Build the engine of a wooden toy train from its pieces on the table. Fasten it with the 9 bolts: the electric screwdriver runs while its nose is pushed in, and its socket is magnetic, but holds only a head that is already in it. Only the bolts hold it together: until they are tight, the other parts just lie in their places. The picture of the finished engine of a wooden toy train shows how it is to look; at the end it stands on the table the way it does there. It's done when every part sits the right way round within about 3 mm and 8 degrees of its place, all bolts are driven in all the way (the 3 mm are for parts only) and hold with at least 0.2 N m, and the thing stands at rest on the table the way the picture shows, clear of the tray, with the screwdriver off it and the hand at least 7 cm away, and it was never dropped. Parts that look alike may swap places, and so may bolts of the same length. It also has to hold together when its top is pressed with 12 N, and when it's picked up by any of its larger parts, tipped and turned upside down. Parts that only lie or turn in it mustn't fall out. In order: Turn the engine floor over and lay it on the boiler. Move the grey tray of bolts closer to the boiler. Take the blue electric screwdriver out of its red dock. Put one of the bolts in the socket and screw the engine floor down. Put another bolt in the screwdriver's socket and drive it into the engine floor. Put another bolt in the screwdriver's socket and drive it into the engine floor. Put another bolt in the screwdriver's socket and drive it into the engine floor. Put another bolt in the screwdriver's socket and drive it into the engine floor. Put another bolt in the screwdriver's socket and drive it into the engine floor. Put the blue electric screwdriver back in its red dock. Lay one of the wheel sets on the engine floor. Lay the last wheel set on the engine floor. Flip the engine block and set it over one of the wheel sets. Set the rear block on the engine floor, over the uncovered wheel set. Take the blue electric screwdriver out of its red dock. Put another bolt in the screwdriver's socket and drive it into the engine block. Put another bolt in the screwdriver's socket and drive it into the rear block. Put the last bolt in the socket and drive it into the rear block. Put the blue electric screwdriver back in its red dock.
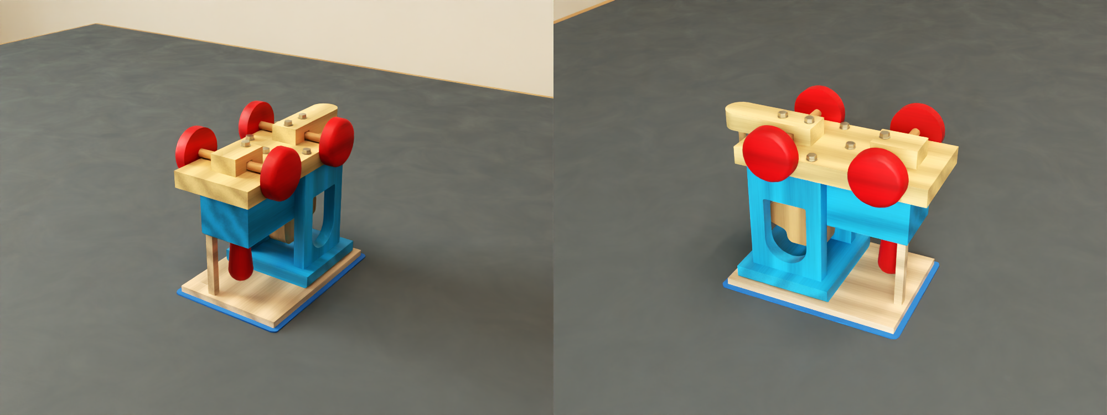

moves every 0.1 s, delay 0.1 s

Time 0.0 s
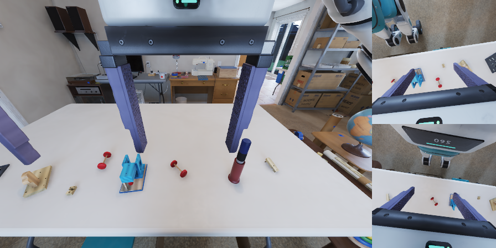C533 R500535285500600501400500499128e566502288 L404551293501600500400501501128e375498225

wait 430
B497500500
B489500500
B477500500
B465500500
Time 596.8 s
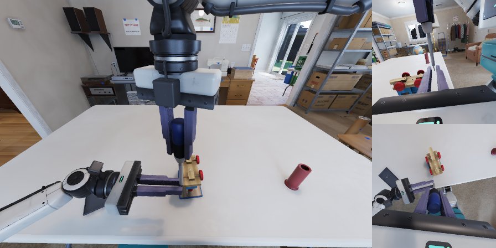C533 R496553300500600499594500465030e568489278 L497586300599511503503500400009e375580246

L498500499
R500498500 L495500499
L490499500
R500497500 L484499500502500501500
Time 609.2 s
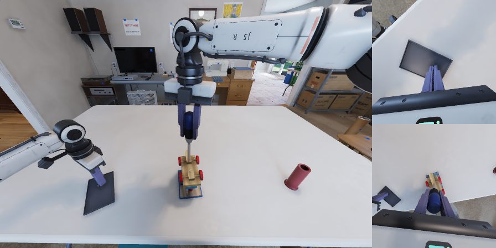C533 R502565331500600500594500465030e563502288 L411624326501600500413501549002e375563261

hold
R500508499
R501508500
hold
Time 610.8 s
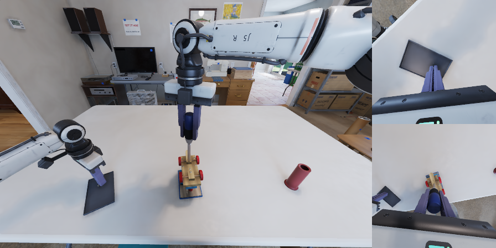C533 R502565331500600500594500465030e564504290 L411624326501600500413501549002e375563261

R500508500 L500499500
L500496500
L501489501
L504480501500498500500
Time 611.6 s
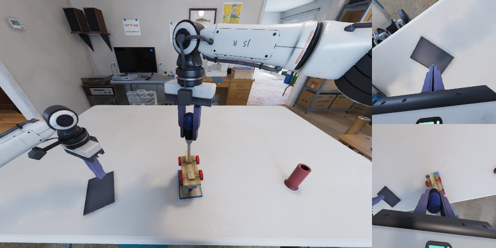C533 R502566331500600499594500465030e565506291 L418607325509600502405508529002e375559263

L525459500497469488500
L527461499495469487500
L531466499494470487500
L535473501493470487500
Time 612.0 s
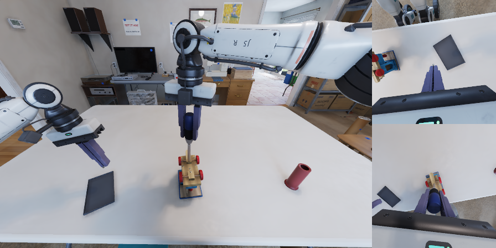C533 R502566331500600499594500465030e565506291 L432588325528596504407528477002e376556266

L540483501491470486500
R499508500 L545492501490470486500
L548497500489471486500
L550498500488472486500
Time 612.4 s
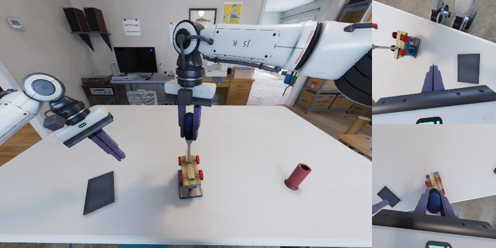C533 R502566331500600499594500465030e565506291 L449585325543590505430537439002e380559270

L551498499487472486500
L551498498485472486500e509509506
L550499498484474485500
L550499499483475485500
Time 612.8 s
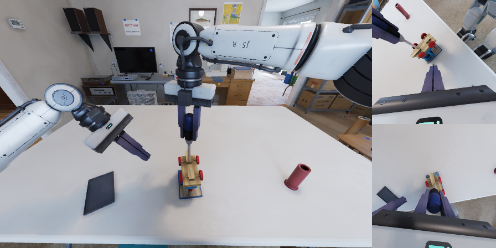C533 R502567331500600499594500465030e565506291 L472584324558581507469531410002e384564273

R500508500 L549499499482475485500
L548498500482477486500
L543501500484481488500
L538506502488486491500
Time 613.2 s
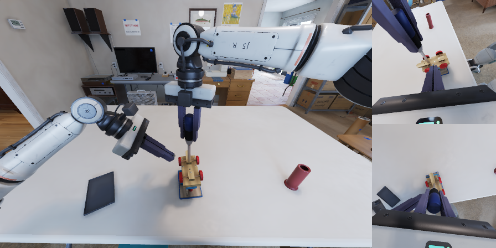C533 R502567331500600499594500465030e565506291 L493584323571570509505507400002e391570277

L530512503493492494500
L522516504
R500508500 L514517504
L507517503
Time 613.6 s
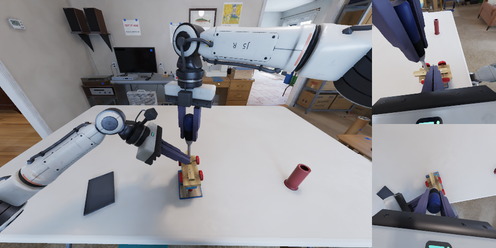C533 R502567331500600499594500465030e565506291 L503590325574567509512500401002e397575279

L503516501
L501514500
L500511500
L499509501
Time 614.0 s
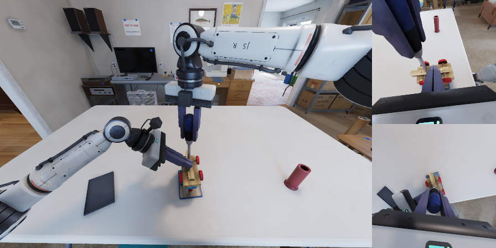C533 R502567331500600499594500465030e565506291 L504595325574567510512501401002e397578277

R499507500 L499507501
L499505500
L499503500
hold
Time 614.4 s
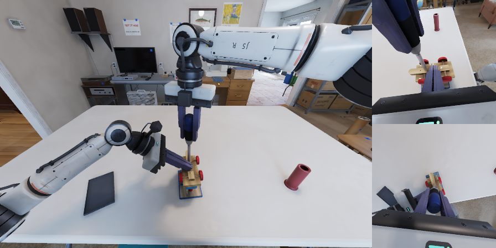C533 R502567331500600499594500465030e565506291 L504597325574567510512501401002e397578277

hold
R500507500
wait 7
R499506500
R499503500
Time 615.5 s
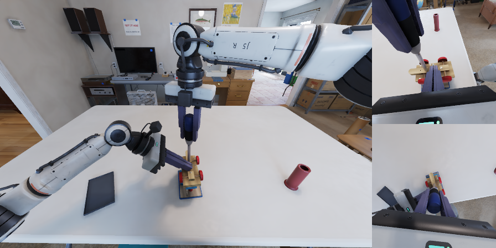C533 R502567331500600499594500465030e565506291 L504597325574567510512501401002e397578276

R499499500
R500493499
R500486499 L499501501
R500475499 L499497501
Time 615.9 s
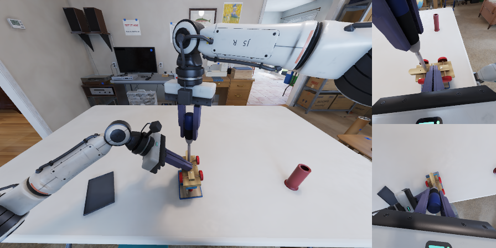C533 R502563331500600499594500465030e565505290 L504597324574567509512501401002e397578276

R499470499 L499492500
R499470496 L500486500
R499475491 L499483500500500499500
R497482484 L496483498500500497500
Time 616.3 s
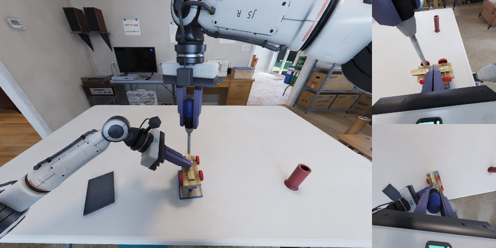C533 R501551329499600499594500465030e562500287 L503592324574567510512501401002e397576278

R495490476 L492484496501501493500e486499491
R493495470 L490488492501502488500
R493497467 L490493485501503484500
R493498467 L493497477501503481500
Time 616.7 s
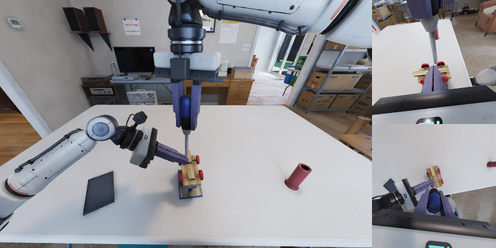C533 R499548316500600499594500465030e565496284 L499586321584554509510500401002e390578270

R494498466 L496500470501504480500
R494498468e505490492 L498502468501504481500
R495499472 L498503468502503481500
R496500479 L498502471502503482500
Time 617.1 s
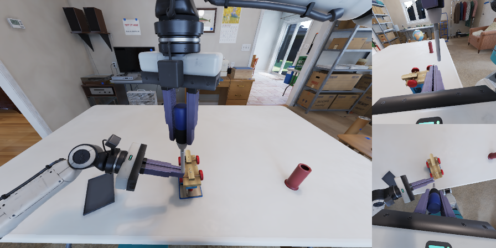C533 R496548303500600499594500465030e567493281 L498586307596527505505500400002e383588251

R498499488 L498502477501503486500
R499499495 L499501484500502490500
L500500491500501495500
hold
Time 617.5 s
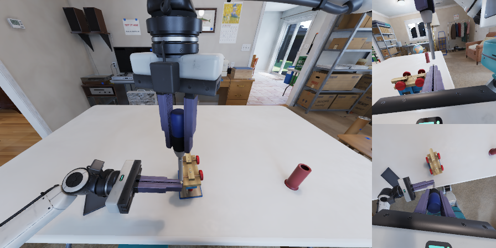C533 R496548299500600499594500465030e568492281 L497587300599511503503501400001e384593240

L500500499
L500501500500500500500
R500499500
L500500500
hold
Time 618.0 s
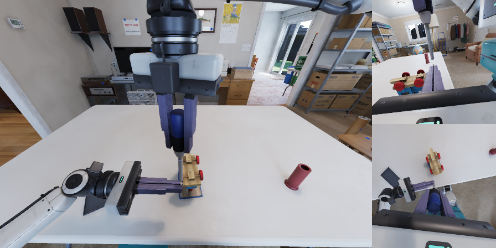C533 R496548299500600499594500465030e567492281 L497587300599511503503501400002e384593240

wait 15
R500501500
R500504500
R501506500
R501506500
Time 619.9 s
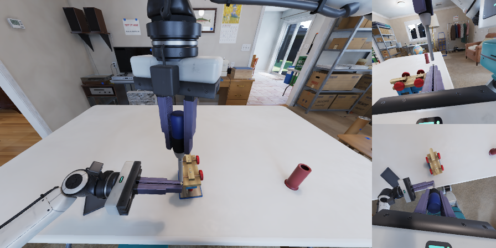C533 R496549299500600499594500465030e568492281 L497587300599511503503501400002e384593240

R500506500500498500500
R500505500500495500500
R500504500500489500500
R500501500500481500500
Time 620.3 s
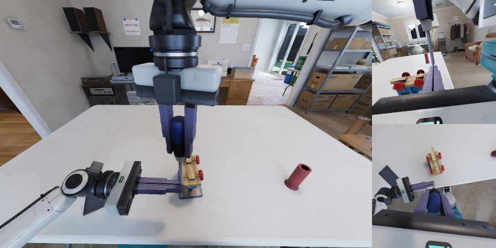C533 R496552300500600499596500473030e568494282 L497587300599511503503501400002e384593240

R500500499500475500500
R500500499500472500500
R501500500500472500500
R501500500499472500500
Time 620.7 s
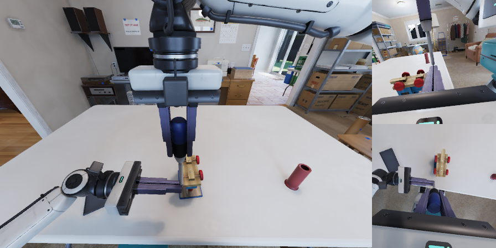C533 R496552299500600499599500514030e568497285 L497587300599511503503501400002e384593240

R501500500499472500500
R501499500500472500500
R500499500500472500500
R499499501500472500500
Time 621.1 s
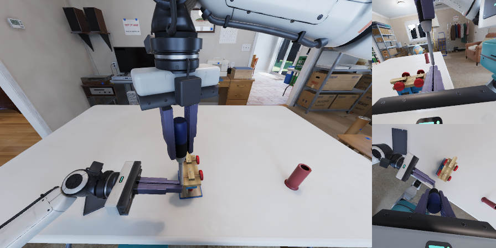C533 R496552299500600499584500554030e568501287 L497587300599511503503501400001e384593240

R499499500500480500500
R499500499500497500500
R500500499500512500500
R500499499500522501500
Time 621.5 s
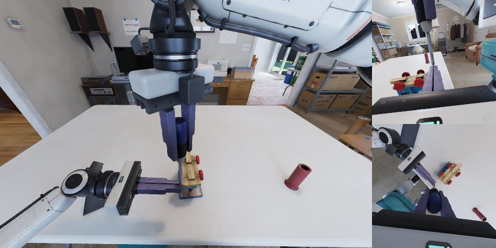C533 R496552299501600499579500561030e568502288 L497587300599511503503501400001e384593240

R500499500500527501500e503490494
R500499500500529500500
R500499500500529500500
R500499501500528500500
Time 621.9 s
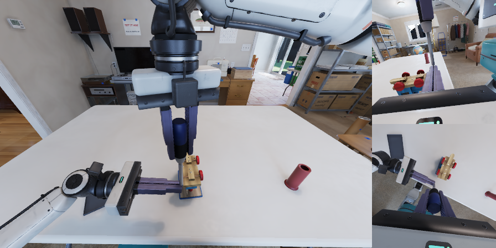C533 R496553299500600499597500523030e569498285 L497587300599511503503501400001e384594240

R500499501500528500500
R499499500500528500500
R499499499500526500500
R499499499500524500500
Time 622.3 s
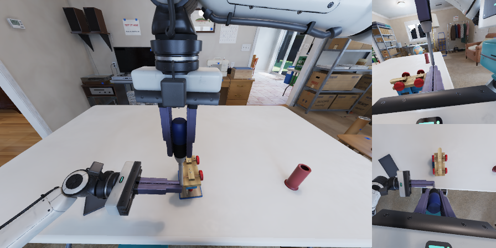C533 R496553300499600499598500481030e569495283 L497587300599511503503501400001e384594240

R500499499500518500500
R500499499500508500500
hold
R500499500
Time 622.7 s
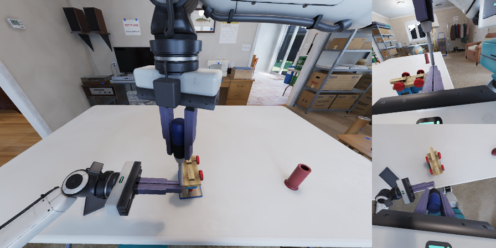C533 R496553299499600499594500466030e569494282 L497587300599511503503501400000e384594240

hold
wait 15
L500500500500500500514
L500500500500500500509
hold
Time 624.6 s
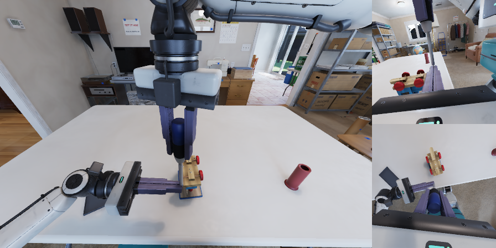C533 R496553299499600499594500466030e569494282 L497587300599511503503501400011e384593240

hold
hold
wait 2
L498500500
L495499500
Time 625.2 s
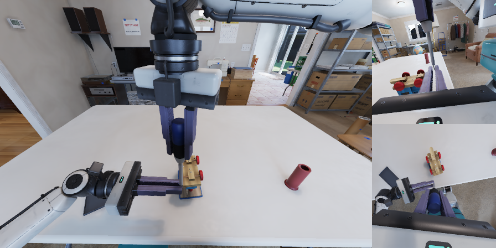C533 R496553299499600499594500466030e569494282 L497587300599511503503501400009e384593240

R500498500 L489499500
R500497500 L483499499
R500497501 L477498498
R500497504 L473497498
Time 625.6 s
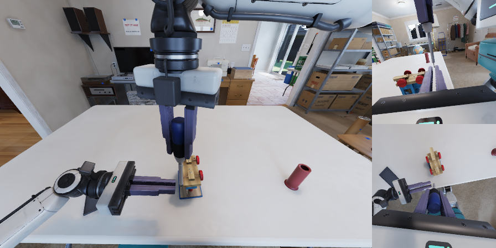C533 R496552300499600499594500466030e569494282 L490586299599511503503501400009e380591236

R502497511 L472497498
R503498518 L474497499
R505500527 L481498500
R506501533 L488498500
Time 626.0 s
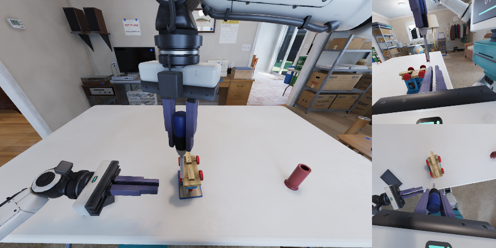C533 R497551307499600498594500466030e568496284 L479585299599511503503501400009e376586231

R507501536 L494499500
R507501536
R506501537 L500500501
R506503536
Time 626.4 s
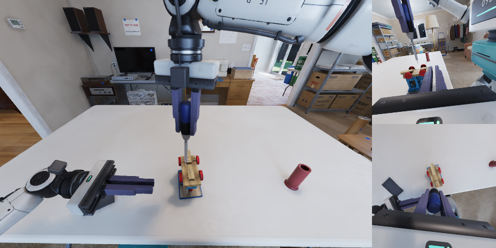C533 R500552323499600498594500466030e564500287 L477585299599511503503501400009e375586231

R505504531
R504505525
R501508516
R500511509
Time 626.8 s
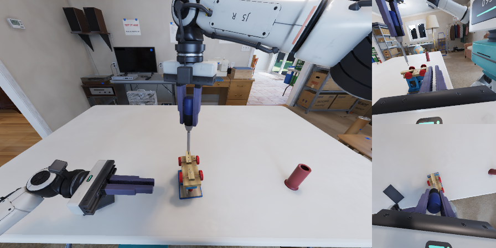C533 R502555334499600498594500466030e560504289 L477585299599511503503501400009e376586231

R500510504
R500508501
R499505500
R499502500
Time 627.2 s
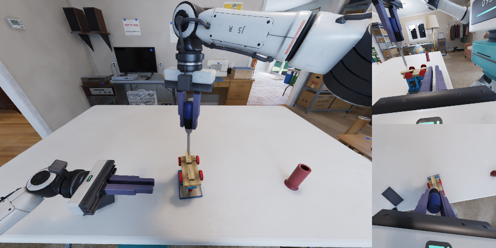C533 R501559336499600499594500466030e560505290 L477585299599511503503501400009e376586231

hold
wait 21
R500500499
R501500499
R501501500
